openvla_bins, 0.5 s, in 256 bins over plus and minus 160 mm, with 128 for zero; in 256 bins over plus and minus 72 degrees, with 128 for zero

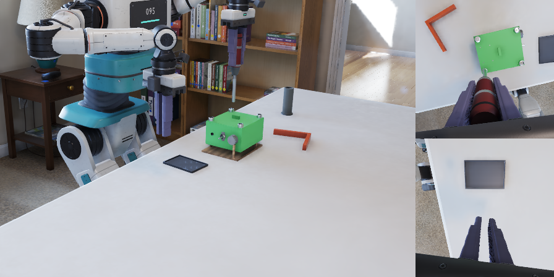R -123 -22 1482, -3 94 34, 70 26 -67, 14. L 93 -251 1728, -3 94 33, -60 25 -76, 34. Camera 615, 3 -94 -34

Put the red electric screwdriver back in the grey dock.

128 128 128 128 128 128 28 177 105 198 129 112 123 0
